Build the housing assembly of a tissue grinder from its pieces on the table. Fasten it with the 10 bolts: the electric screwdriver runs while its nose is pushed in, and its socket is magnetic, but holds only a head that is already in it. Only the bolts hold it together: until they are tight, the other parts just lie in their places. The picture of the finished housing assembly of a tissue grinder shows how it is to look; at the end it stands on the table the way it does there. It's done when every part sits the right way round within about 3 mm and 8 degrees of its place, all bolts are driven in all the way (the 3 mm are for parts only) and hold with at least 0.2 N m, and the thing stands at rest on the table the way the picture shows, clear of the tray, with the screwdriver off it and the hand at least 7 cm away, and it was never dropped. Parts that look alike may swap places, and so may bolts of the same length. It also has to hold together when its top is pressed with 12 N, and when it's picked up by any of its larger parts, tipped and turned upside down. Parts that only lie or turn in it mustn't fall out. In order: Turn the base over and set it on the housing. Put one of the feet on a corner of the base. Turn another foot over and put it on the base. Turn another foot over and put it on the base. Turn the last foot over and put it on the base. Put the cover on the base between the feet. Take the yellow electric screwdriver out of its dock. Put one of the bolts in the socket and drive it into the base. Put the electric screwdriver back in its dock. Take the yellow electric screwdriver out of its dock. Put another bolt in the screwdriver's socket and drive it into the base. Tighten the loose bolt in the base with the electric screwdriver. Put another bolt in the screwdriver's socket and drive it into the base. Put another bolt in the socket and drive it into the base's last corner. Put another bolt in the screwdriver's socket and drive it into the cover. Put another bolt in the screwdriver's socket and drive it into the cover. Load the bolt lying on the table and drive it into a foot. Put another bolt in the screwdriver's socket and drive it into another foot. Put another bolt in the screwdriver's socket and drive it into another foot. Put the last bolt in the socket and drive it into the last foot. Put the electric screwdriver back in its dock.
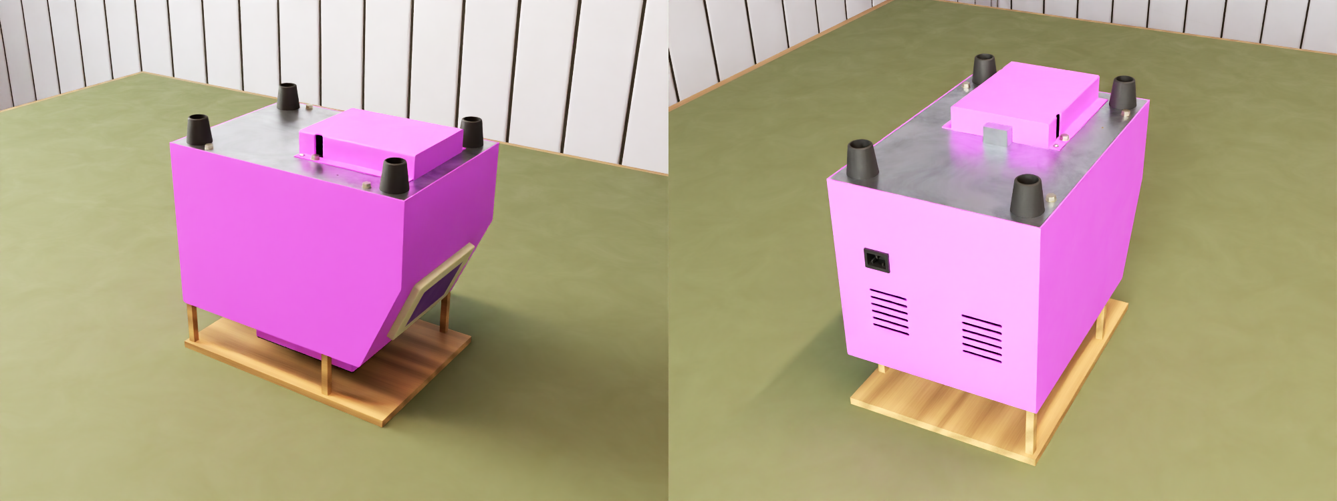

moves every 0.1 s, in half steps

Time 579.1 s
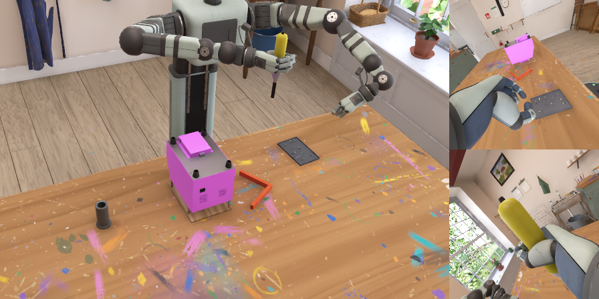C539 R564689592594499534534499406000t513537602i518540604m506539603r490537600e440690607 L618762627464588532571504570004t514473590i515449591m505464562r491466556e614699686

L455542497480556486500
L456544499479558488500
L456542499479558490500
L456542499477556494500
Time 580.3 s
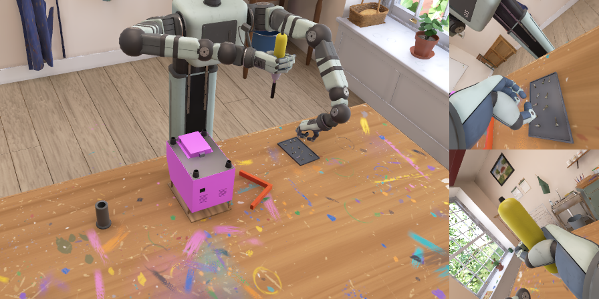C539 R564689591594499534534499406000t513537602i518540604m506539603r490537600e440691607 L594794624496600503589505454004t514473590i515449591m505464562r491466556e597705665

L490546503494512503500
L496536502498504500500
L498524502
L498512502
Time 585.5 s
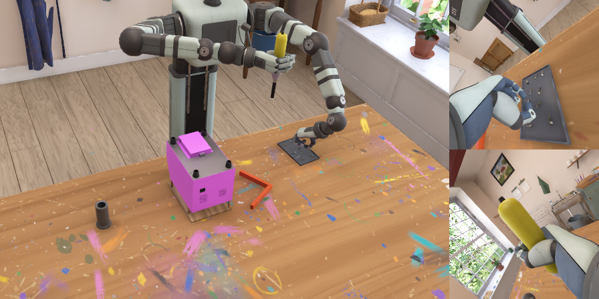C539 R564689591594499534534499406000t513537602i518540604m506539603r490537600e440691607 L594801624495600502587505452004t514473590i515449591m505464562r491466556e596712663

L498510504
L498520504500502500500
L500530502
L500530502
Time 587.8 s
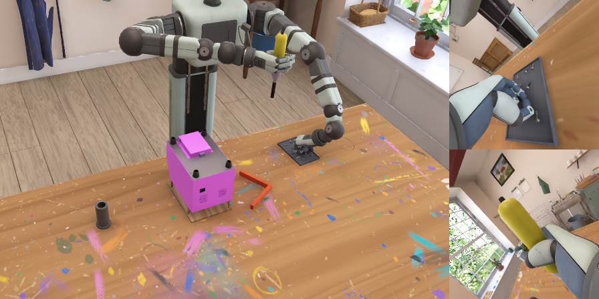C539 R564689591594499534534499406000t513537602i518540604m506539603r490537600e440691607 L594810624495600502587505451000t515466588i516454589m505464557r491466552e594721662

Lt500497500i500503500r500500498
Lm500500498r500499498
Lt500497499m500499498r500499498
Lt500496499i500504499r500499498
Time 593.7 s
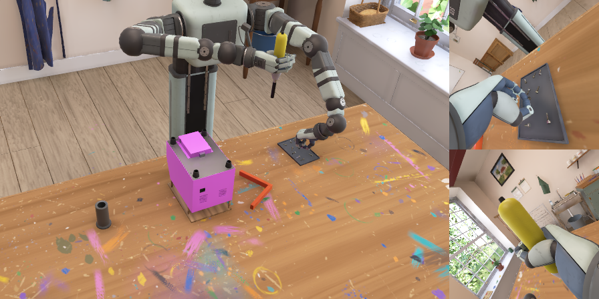C539 R564689591594499534534499406000t513537602i518540604m506539603r490537600e440691607 L594803624495600502587505451000t515465590i516455591m506463553r491464547e595714663

L498480504
L498464504500498500500
L496450504502494500500
L496446504506490497500
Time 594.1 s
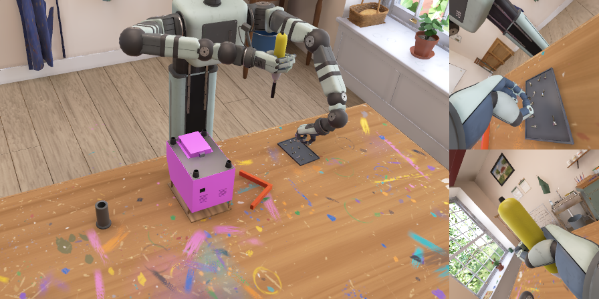C539 R564689591594499534534499406000t513537602i518540604m506539603r490537600e440691607 L594796624495600503588506453000t515465590i516455591m506463553r491464547e596708664

L497452506512484497500
L499462506516478496500
L499474506517472494500
L499482508519470494500t501495497
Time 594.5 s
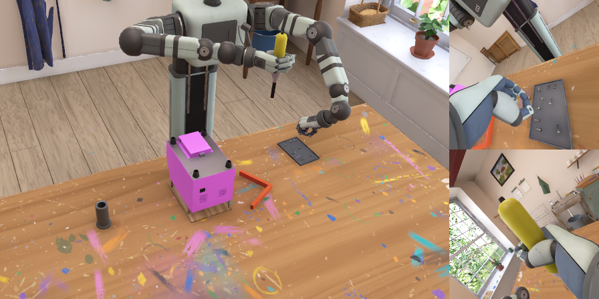C539 R564689591594499534534499406000t513537602i518540604m506539603r490537600e440691607 L594788625497599513595507468000t515465590i516455591m506463553r491464547e597702666

L499484508519470494500
L499482508519470494500
L499482506520470496500
L496484504520470498500
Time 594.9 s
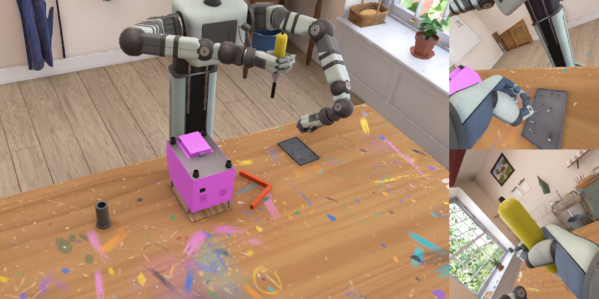C539 R564689591594499534534499406000t513537602i518540604m506539603r490537600e440691607 L594785627497596527599506491000t515465590i516455591m506463553r491464547e599701668

L498484502520470498500
L498484500518470500500
L496484500518470502500
L496484500520472502500
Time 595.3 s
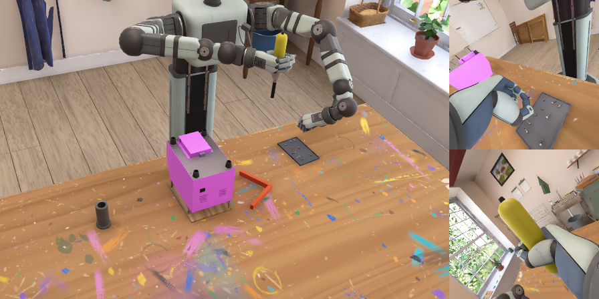C539 R564689591594499534534499406000t513537602i518540604m506539603r490537600e440691607 L593781627489591539599506515000t515465590i516455591m506463553r491464547e602703670

L496484500520472502500
L496484498519470504500e504516500
L496484496519470506500
L494484497519470506500
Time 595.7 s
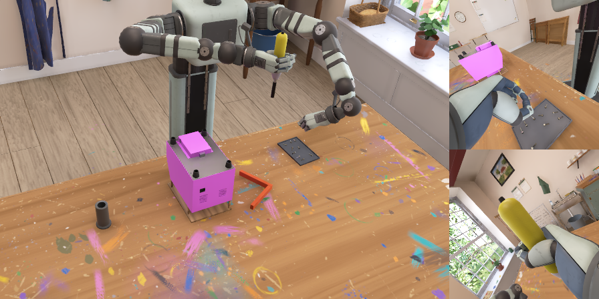C539 R564689591594499534534499406000t513537602i518540604m506539603r490537600e440690607 L592778626478585547594505534000t515465590i516455591m506463553r491464547e603705671

L496484496519470508500
L495482494517470510500
L493484493517470510500
L493484493515470510500
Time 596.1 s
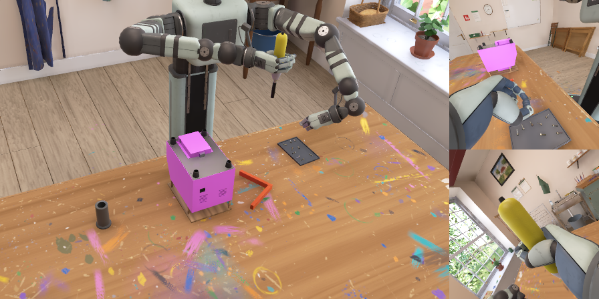C539 R564689591594499534534499406000t513537602i518540604m506539603r490537600e440691607 L591774624459575552582504557000t515465590i516455591m506463553r491464547e606708673

L493486493515470512500
L493486493515472510500
L493488493513474511500
L491488493511478511500
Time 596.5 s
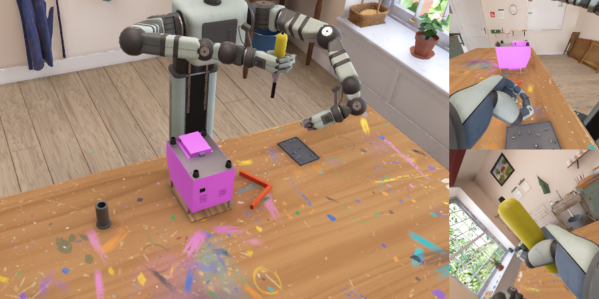C539 R564689591594499534534499406000t513537602i518540604m506539603r490537600e440691607 L589771622443565550568503574000t515465590i516455591m506463553r491464547e609711677

L493490495509482509500
L493490495507484507500
L493492495505486508500
L491494495503486508500
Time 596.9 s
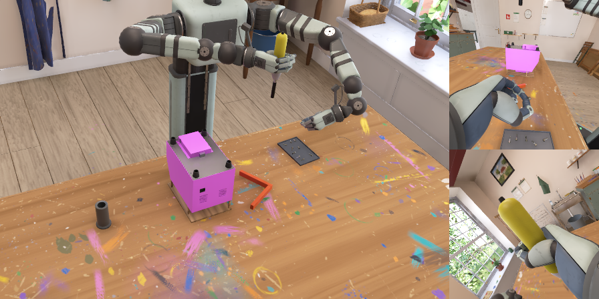C539 R564689591594499534534499406000t513537602i518540604m506539603r490537600e440691607 L588770620433558546558503582000t515465590i516455591m506463553r491464547e611714680

L493492495503486508500
L493492495505488508500
L493492495505488508500
L493492495503486508500
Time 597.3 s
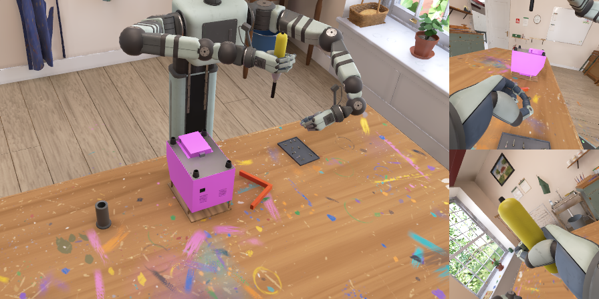C539 R564689592594499534534499406000t513537602i518540604m506539603r490537600e440691607 L587768618426553541550503586000t515465590i516455591m506463553r491464547e613716683

L493492495503486508500
L493492495505486508500
L493494495505486508500
L493492495505486508500
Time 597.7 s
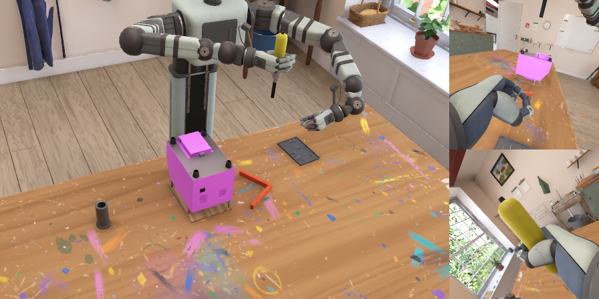C539 R564689591594499534534499406000t513537602i518540604m506539603r490537600e440691607 L586767616418547534540503592000t515465590i516455591m506463553r491464547e615719687

L493492495505488508500
L493492495503488508500
L491492495503486508500
L491492495503486508500
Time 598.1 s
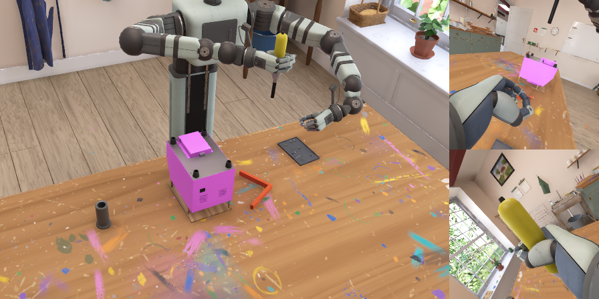C539 R564689591594499534534499406000t513537602i518540604m506539603r490537600e440691607 L584765614413541527530502595000t515465590i516455591m506463553r491464547e617723690

L493492495503486508500
L491492493503488510500
L491492493501488510500
L491492491501488508500
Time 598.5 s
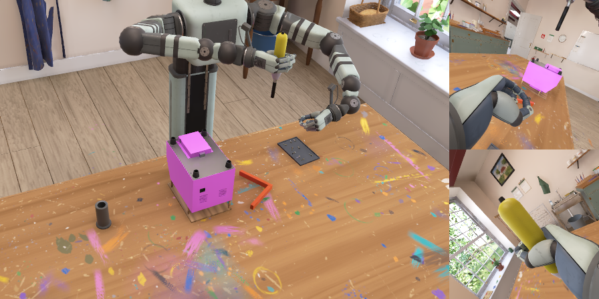C539 R564689591594499534534499406000t513537602i518540604m506539603r490537600e440691607 L583764612408534519521502598000t515465590i516455591m506463553r491464547e618727694

L491492491501486508500
L491494493501486508500
L491494493499488508500
L491492491499488508500
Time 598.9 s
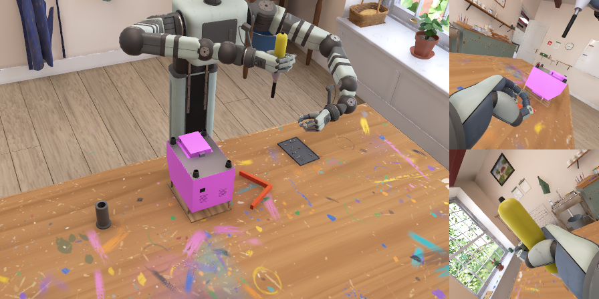C539 R564689592594499534534499406000t513537602i518540604m506539603r490537600e440691607 L581762609405529510512502599000t515465590i516455591m506463553r491464547e618731698

L491492491501488508500e495528509
L491492491501488510500
L491492491501488510500
L491492493501486508500
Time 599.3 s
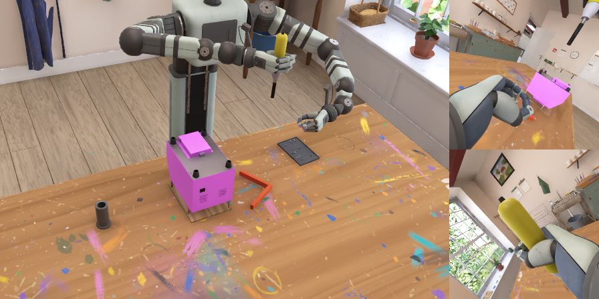C539 R564689591594499534534499406000t513537602i518540604m506539603r490537600e440691607 L580761606402522502502502600000t515465590i516455591m506463553r491464547e617736700

L491494493499486508500
L491494493499488508500
L491492491501488508500
L491492491501486508500
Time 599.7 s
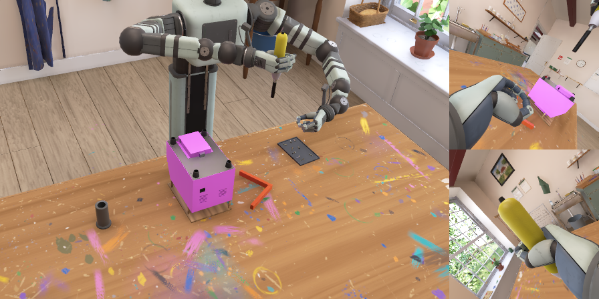C539 R564689592594499534534499406000t513537602i518540604m506539603r490537600e440691607 L578759604402516492493502600000t515465590i516455591m506463553r491464547e617740703

L491492491499486508500
L489492491499488508500
L487494491499488510500t501495498
L489492487499486510500
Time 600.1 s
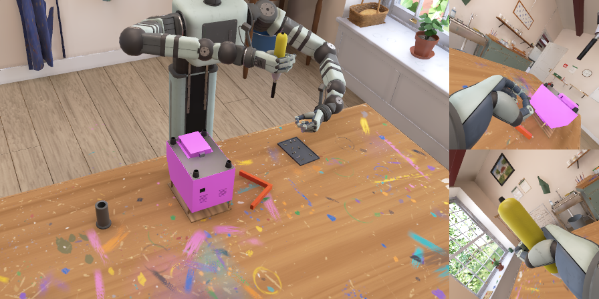C539 R564689592594499534534499406000t513537602i518540604m506539603r490537600e440691607 L577758601402509483483501599000t515465590i516455591m506463553r491464547e616744706

L488492485497484510500
L486492483497484510500
L484492484495484511500
L486490483495482511500
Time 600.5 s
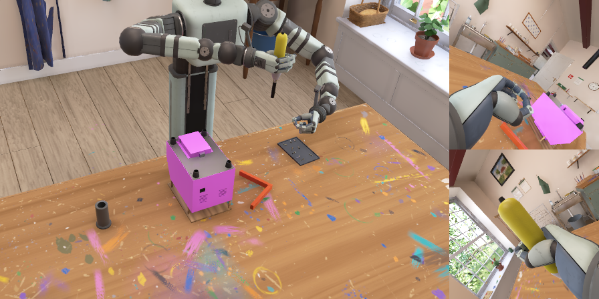C539 R564689591594499534534499406000t513537602i518540604m506539603r490537600e440691607 L574756597404501471471502596000t515465590i516455591m506463553r491464547e614748706

L486490483495482511500
L486490483495484511500e489514491
L484492484495484511500
L484490482495484509500
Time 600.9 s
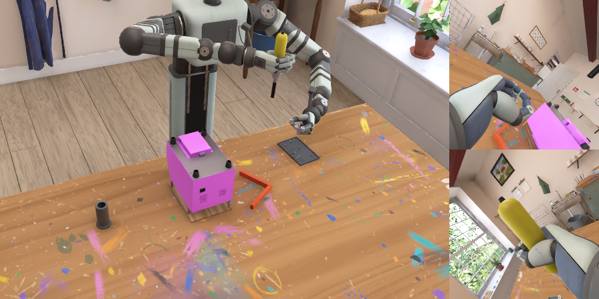C539 R564689591594499534534499406000t513537602i518540604m506539603r490537600e440691607 L572754593409492460459502591000t515465590i516455591m506463553r491464547e612752706

L484492484497484510500
L486490483497482510500
L486492483495482511500
L486490483495486509500
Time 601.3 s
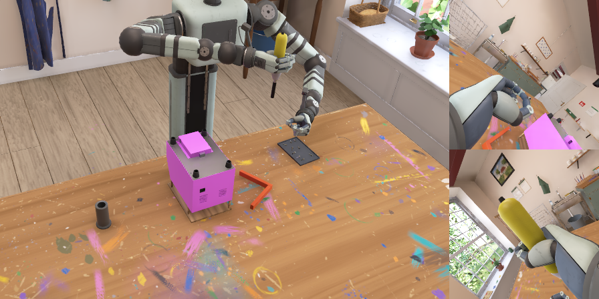C539 R564689591594499534534499406000t513537602i518540604m506539603r490537600e440691607 L570753589415486450449501586000t515465590i516455591m506463553r491464547e608757704

L486492485497486508500
L491494491497490506500
L493496495498494504500
L496498498498496502500
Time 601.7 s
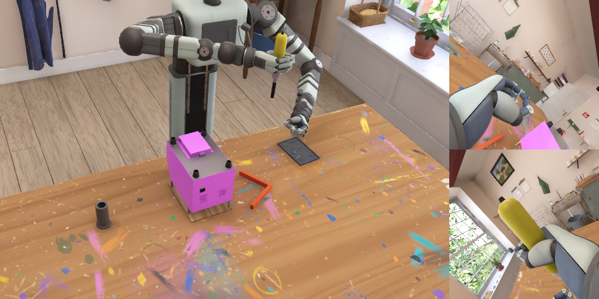C539 R564689591594499534534499406000t513537602i518540604m506539603r490537600e440691607 L568751585420480444442500582000t515465590i516455591m506463553r491464547e605760702

hold
hold
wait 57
Rt505527483i498481490
R500502502500504500500 Lt501495497
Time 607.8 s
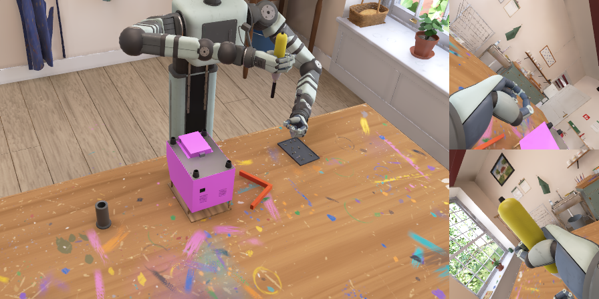C539 R564689591594499534534499406000t513538601i518542605m506539603r490537600e440691607 L568751585421479443441500581000t515465590i516455591m506463553r491464547e604760702

R504508500500508500500
R510522497498516502500t504526484i498479488
R515532492498526502500
R521540492500532500500
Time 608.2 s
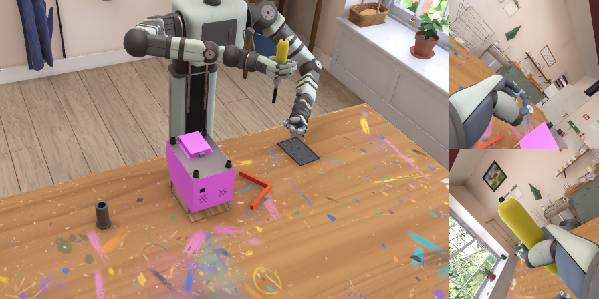C539 R567695589598499520520499402000t513538601i518542605m506539603r490537600e444691606 L567751585421479443441500581000t515465590i516455591m506463553r491464547e604760702

R523544491500534500500
R523546489500534500500
R523544489500536500500
R521544490500536500500
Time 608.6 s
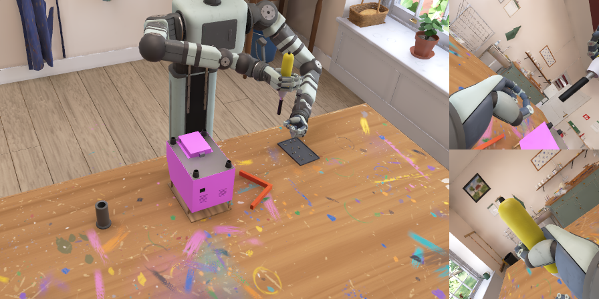C539 R572705586600498494494500400000t513538601i518542605m506539603r490537600e456694605 L568751585421479443441500581000t515465590i516455591m506463553r491464547e604760702

R521540492498532500500
R515532494498526502500
R510520497500518502500
R504508498500510500500
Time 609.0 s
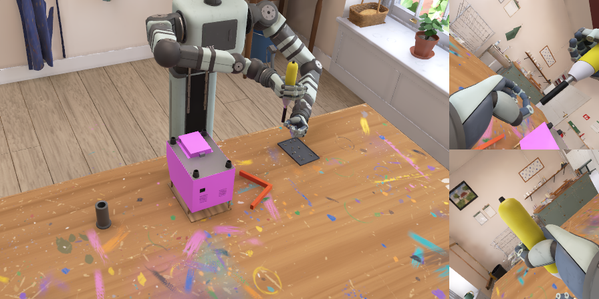C539 R576712583597499477477499403000t513538601i518542605m506539603r490537600e467698605 L568751585421479443441500581000t515465590i516455591m506463553r491464547e604760702

hold
hold
hold
R496498502e504488504
hold
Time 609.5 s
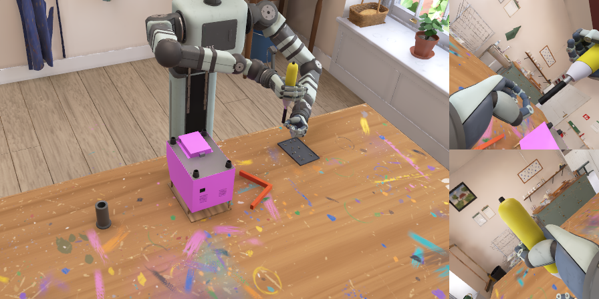C539 R576712583597498477477499403000t513538601i518542605m506539603r490537600e468697605 L568751585421479443441500581000t515465590i516455591m506463553r491464547e604760702

hold
hold
hold
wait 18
Lt500495497
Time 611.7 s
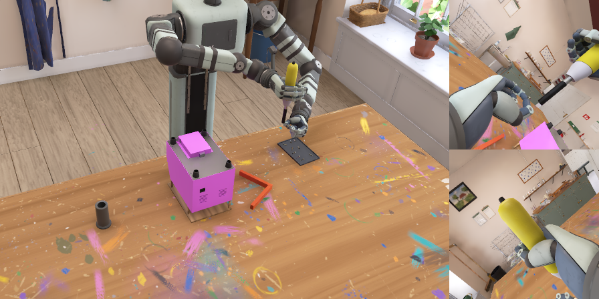C539 R576712583597498477477499403000t513538601i518542605m506539603r490537600e468697606 L568751585421479443441500581000t515465590i516455591m506463553r491464547e604760702

hold
hold
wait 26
R498496502
R502498502
